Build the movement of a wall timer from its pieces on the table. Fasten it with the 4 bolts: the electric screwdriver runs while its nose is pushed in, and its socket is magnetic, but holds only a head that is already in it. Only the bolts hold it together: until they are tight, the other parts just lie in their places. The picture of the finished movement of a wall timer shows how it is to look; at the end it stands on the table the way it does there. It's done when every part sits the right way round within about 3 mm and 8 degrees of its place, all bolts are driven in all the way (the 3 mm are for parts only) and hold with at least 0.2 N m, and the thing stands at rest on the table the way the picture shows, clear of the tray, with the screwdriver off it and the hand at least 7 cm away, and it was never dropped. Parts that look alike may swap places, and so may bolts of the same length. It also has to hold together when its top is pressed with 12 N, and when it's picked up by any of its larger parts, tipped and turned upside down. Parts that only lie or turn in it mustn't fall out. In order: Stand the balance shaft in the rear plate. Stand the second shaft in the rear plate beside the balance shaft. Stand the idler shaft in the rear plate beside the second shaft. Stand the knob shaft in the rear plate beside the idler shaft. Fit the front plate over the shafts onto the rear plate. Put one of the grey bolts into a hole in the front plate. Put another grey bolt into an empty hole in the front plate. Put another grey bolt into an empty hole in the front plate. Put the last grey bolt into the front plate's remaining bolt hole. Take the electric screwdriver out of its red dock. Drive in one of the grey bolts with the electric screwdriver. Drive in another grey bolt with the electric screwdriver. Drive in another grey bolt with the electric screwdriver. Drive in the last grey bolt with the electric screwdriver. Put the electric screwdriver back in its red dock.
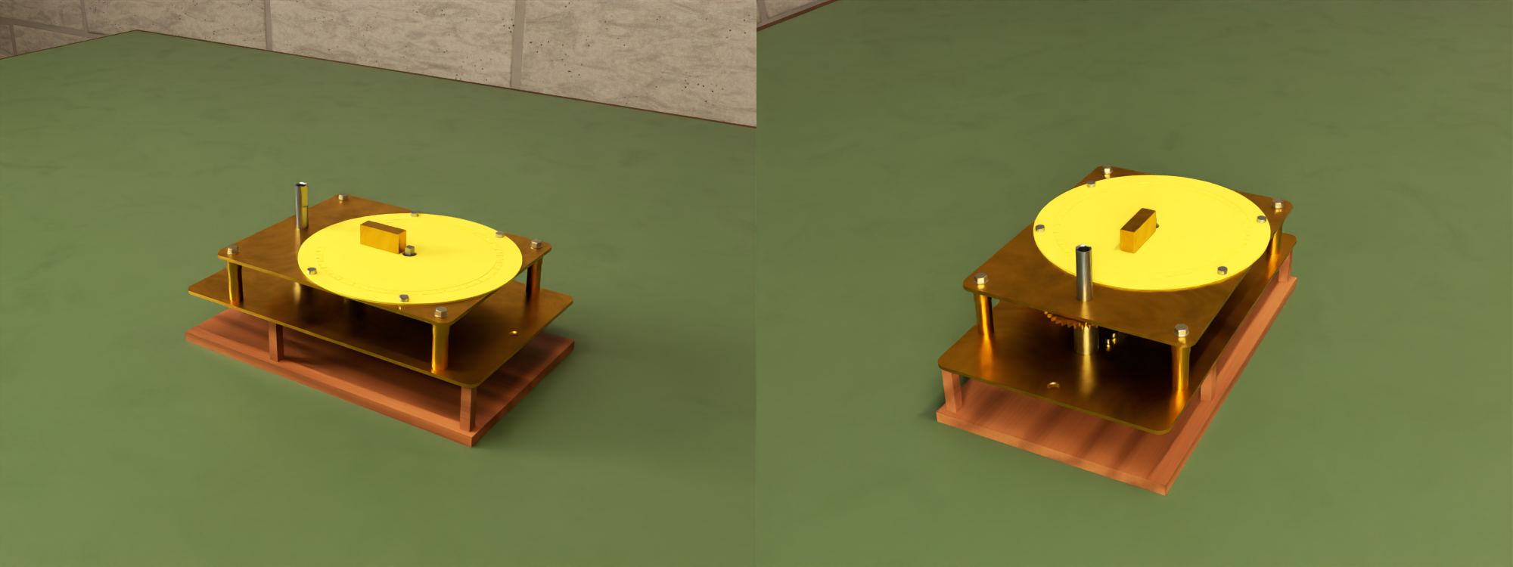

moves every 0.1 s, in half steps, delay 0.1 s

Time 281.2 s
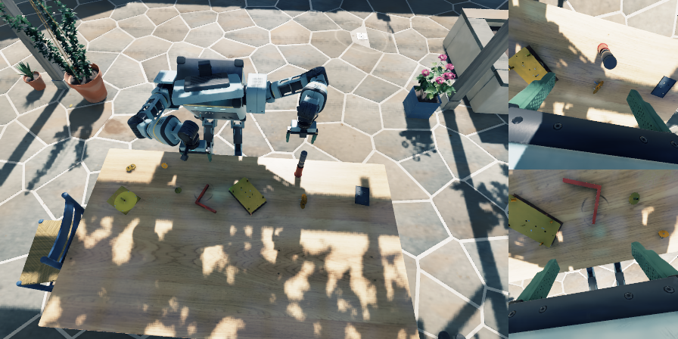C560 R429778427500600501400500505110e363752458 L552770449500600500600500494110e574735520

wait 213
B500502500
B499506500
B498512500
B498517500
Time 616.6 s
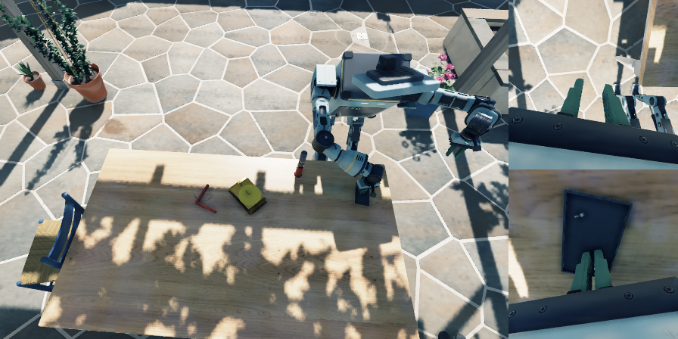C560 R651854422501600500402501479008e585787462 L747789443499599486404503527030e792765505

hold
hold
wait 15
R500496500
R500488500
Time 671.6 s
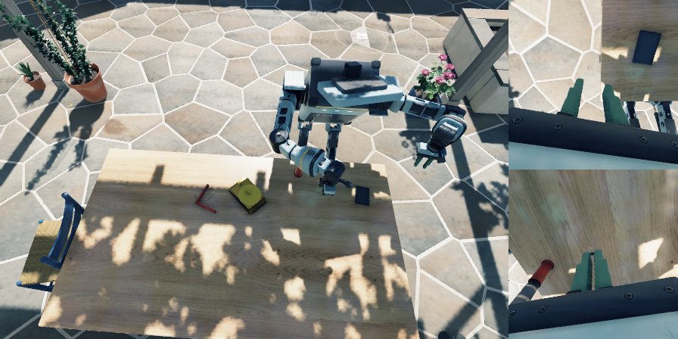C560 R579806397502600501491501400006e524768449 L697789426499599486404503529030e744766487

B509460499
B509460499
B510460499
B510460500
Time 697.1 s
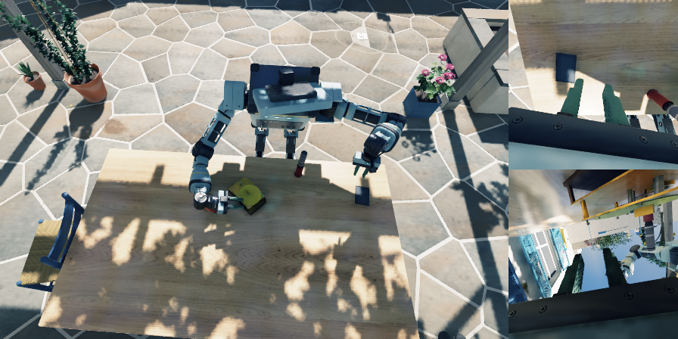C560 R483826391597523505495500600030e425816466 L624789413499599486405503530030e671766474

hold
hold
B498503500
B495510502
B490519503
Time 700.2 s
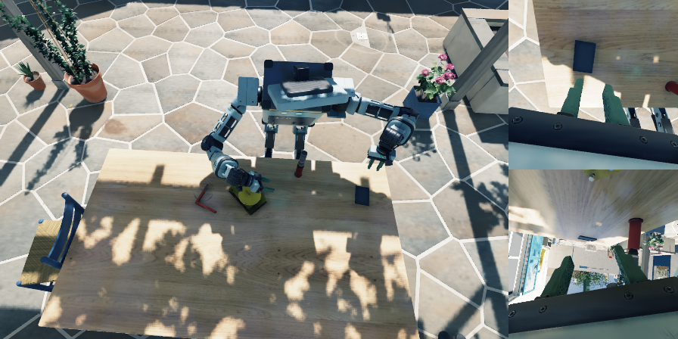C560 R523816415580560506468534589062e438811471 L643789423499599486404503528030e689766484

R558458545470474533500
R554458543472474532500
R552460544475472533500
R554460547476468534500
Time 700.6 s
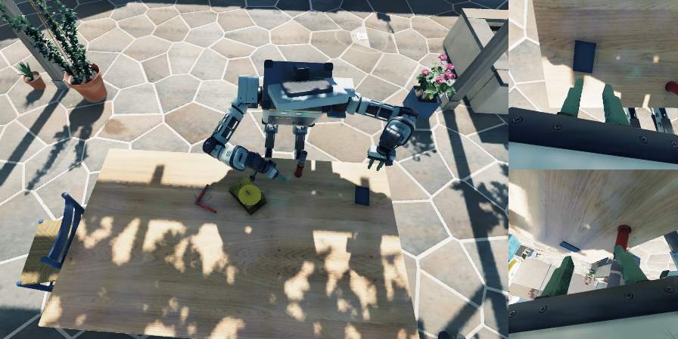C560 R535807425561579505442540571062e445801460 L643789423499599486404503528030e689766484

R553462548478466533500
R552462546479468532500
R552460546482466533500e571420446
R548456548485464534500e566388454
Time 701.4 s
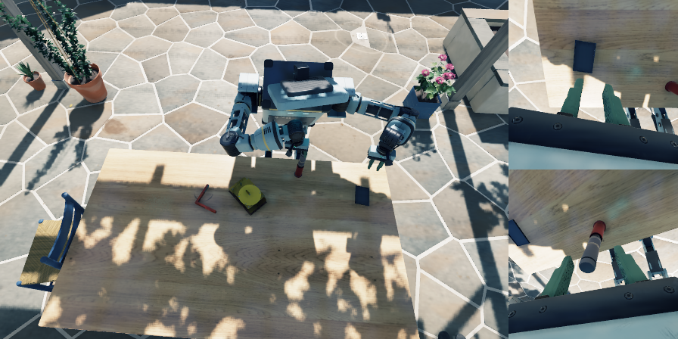C560 R556790446514599502403513521062e475760442 L643789423499599486404503528030e689766484

R537484532496472525500e568422507
R526494522497480515500 Le500490504
R512514514500490509500
R506508506
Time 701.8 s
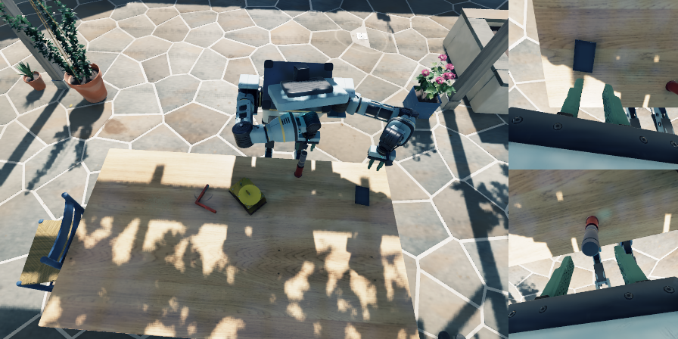C560 R561789451500600500400500506062e486748444 L643788422499599485404503528030e689765484

R501514502
hold
R500502500
hold
hold
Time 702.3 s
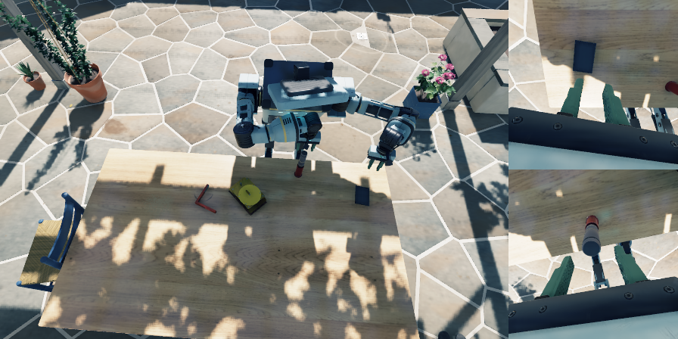C560 R562791451500600501400500506062e486749443 L643789423499599486404503528030e689766484

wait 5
R500502500
R501508497
R502516496
R502522496500500500484
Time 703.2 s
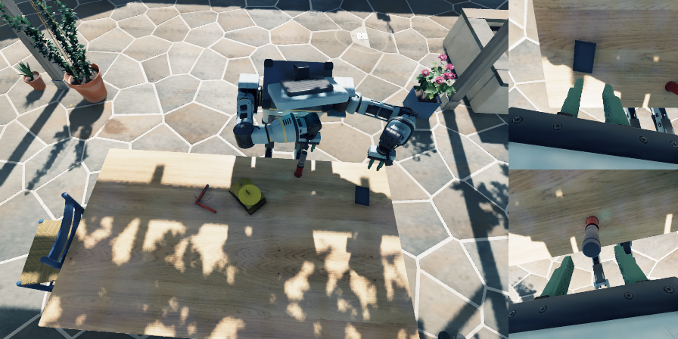C560 R562792451500600501400500506062e486750443 L643789423499599486404503528030e689766484

R503528498
R503534498
R502538499
R500538500
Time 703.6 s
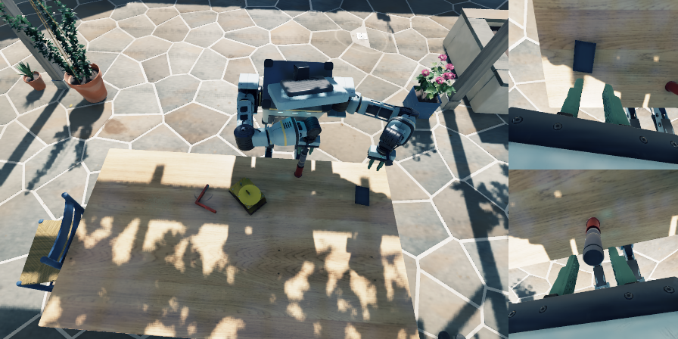C560 R562799450500600501400500506046e486754442 L643789423499599486404503528030e689766484

R500540500
R498542501
R500538500
R502534499
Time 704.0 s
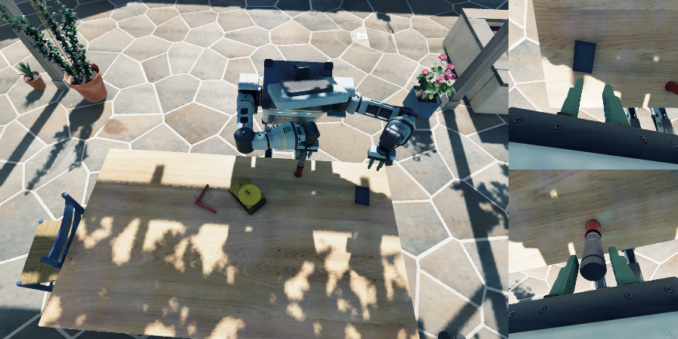C560 R562808450500600501400500506046e486759442 L643789423499599486404503528030e689766484

R502526499
R500518500500500500516
R501508502
R501502502
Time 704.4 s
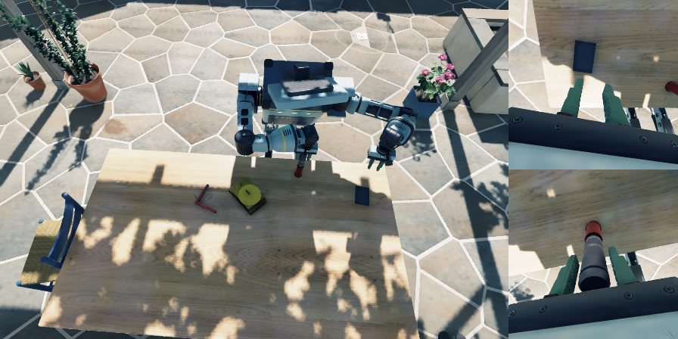C560 R562812450500600501400500506060e486761441 L643789423499599486404503528030e689766484

hold
R500500500500500500460
R500500500500500500460
R500500500500500500460
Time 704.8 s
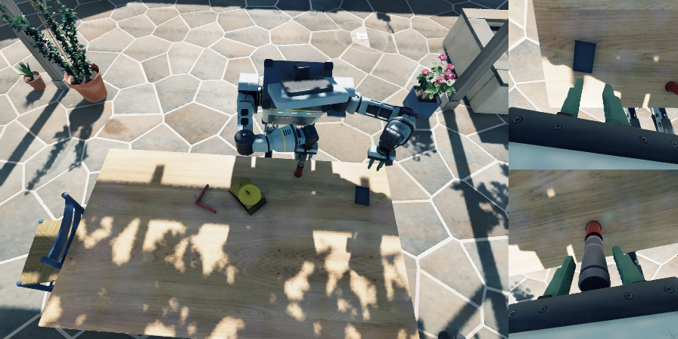C560 R563812451500600501400500506043e486761441 L643789423499599486404503528030e689766484

R500500500500500500460
R500500500500500500490
R500500500500500500490
R500500500500500500490
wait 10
R500498500
R500490500
R501478497
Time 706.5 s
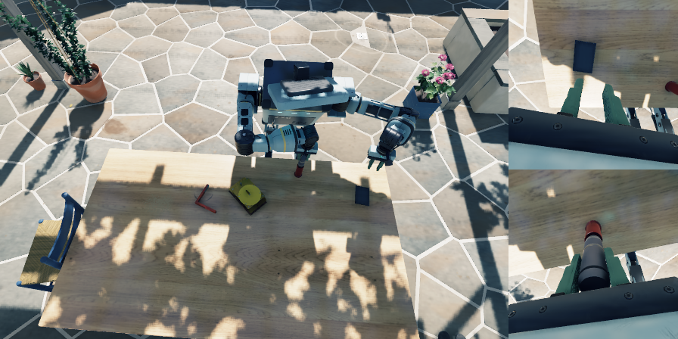C560 R562812451499600501400499506034e486761442 L643789422499599486404503528030e689766484

R501460497
R502444499
R501436502
R499436503
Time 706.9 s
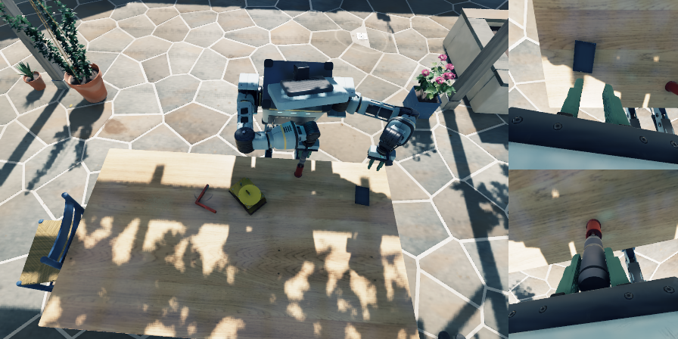C560 R563801450499600501400499506034e487755442 L643789422499599486404503528030e689766484

R497438502
R497442502
R498444501e500464509
R502454499e500458512
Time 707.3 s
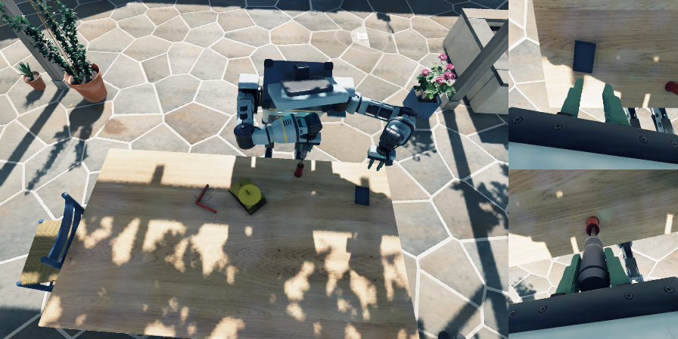C560 R562789451500600501400500505034e487748444 L643789422499599486404503528030e689766484

R502466499e500462512 Le501496502
R503478501
hold
hold
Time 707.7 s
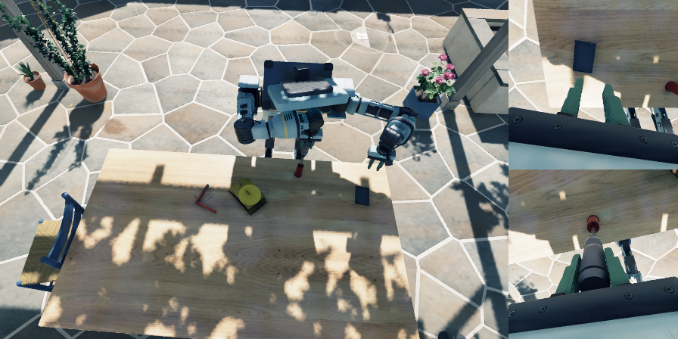C560 R562784451500600501400500506034e487743445 L643789423499599486404503528030e689766484

hold
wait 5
R492496498
R482494496
R463490491e461494504
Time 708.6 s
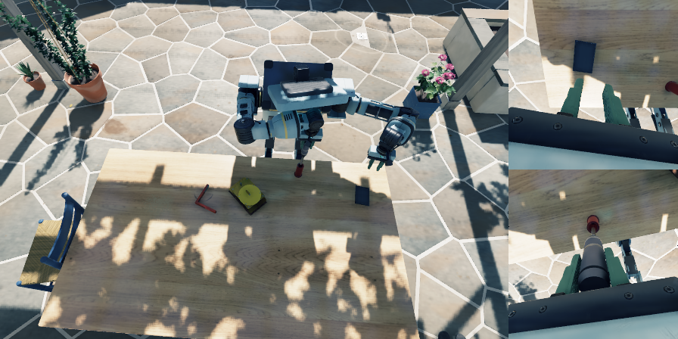C560 R561784450500600501400499505034e485744445 L643789423499599486404503528030e689766484

R445486488
R429486485
R422488480e423496514
R418490477e418488521
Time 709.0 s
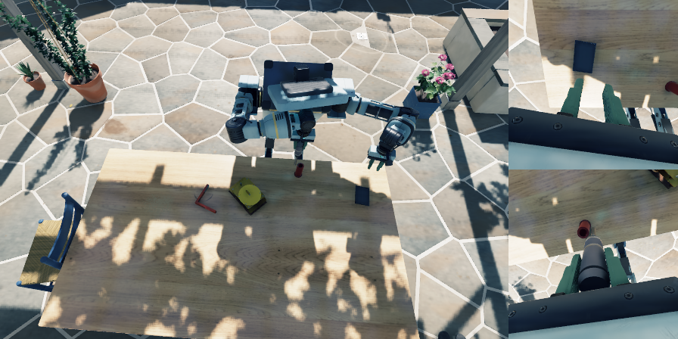C560 R549782447500600501400500505034e471743447 L643789423499599486404503528030e689765484

R415494477e418492526
R413500476
R410502475502500499500e419516528
R410502480 Le499502498
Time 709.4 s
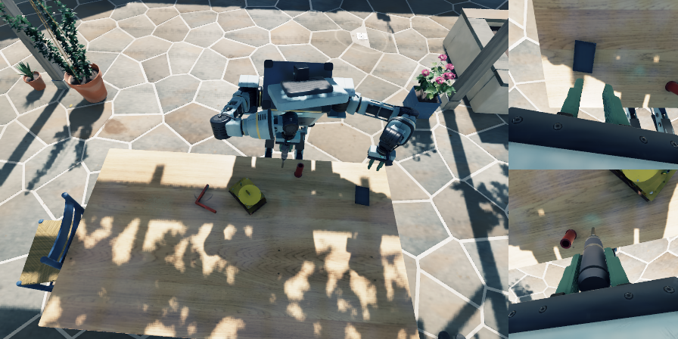C560 R531781442500600501400500505034e453744452 L643789423499599486404503528030e689765485

R411506481
R414510482e431522537
R413510480
R413518480
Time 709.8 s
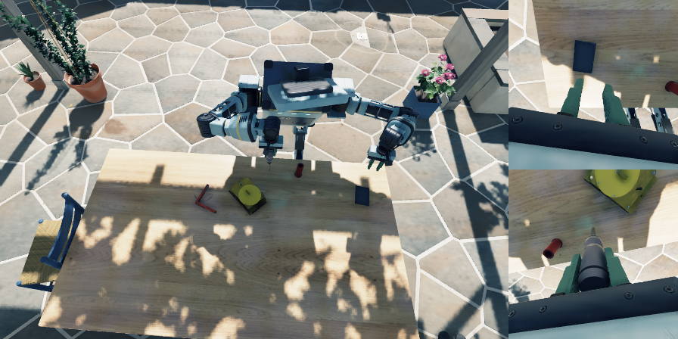C560 R512783437501600501400501505034e438749460 L643789422499599485404503528030e689765484

R413520480
R421520483e450522542
R431524484
R449524487
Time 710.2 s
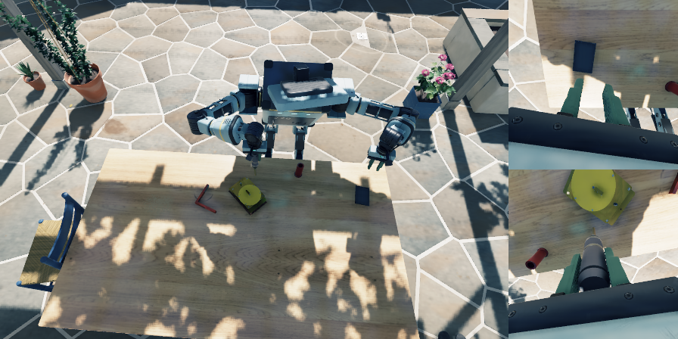C560 R494788433501600501400501505034e427755469 L643789422499599486404503528030e689766484

R466524492
R482518496
R493510499
hold
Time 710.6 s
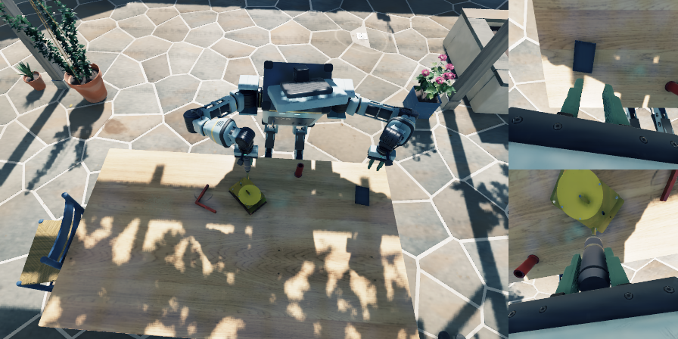C560 R487793431501600501400501505034e424758471 L643789422499599486404503528030e689766484

hold
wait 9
R498498501
R493496504
R493498508
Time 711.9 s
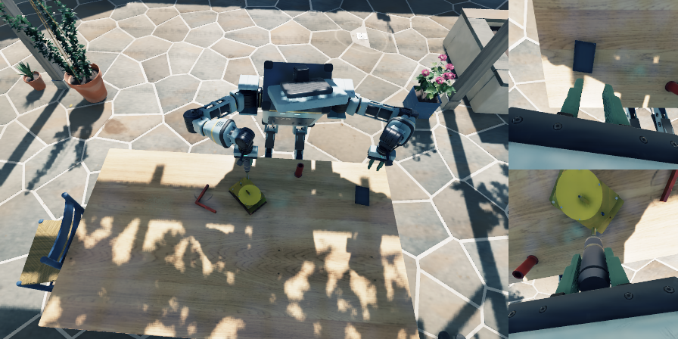C560 R487793431501600501400501505034e423758472 L643789422499599486404503528030e689766484

R498502508
R501504506
R500504504
R501502502
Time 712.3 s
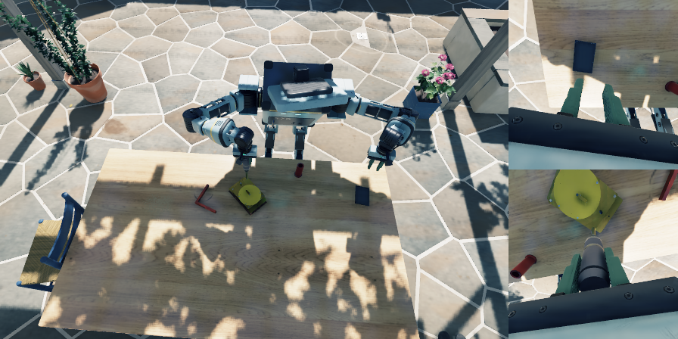C560 R486794433501600501400501505034e422759473 L643789422499599486404503528030e689766484

R501502502
R501502502
R501502502
R501502502
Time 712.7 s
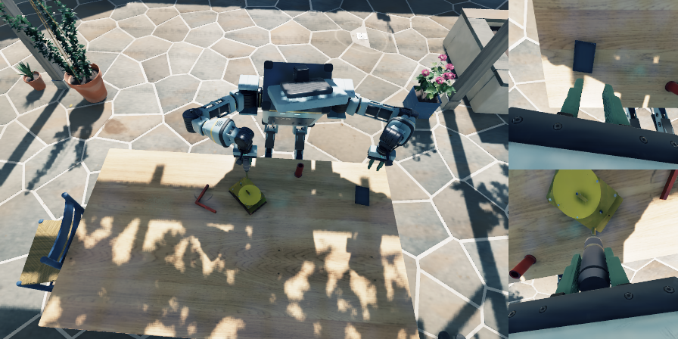C560 R486795433501600501400501505034e422759473 L643789422499599486404503528030e689766484

R501502502
R501502502
R503502501
R503502501
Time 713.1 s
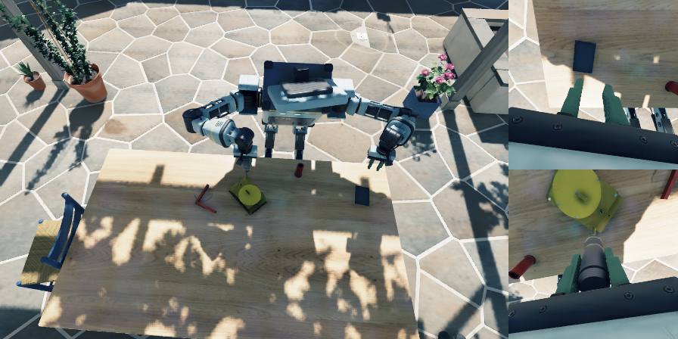C560 R487796433501600501400501505034e422759473 L643789422499599486404503528030e689766484

R501504502
R501506502
R500508500
R502508499
